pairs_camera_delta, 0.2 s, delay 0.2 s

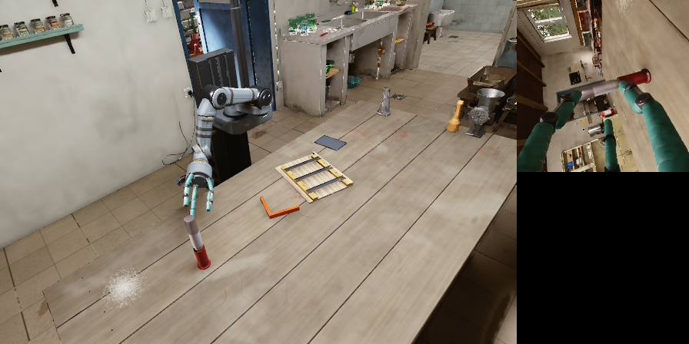R -227 134 1113, 5 74 -67, -41 63 66, 78. Base. Camera 1657, -10 -81 -58

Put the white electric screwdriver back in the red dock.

done
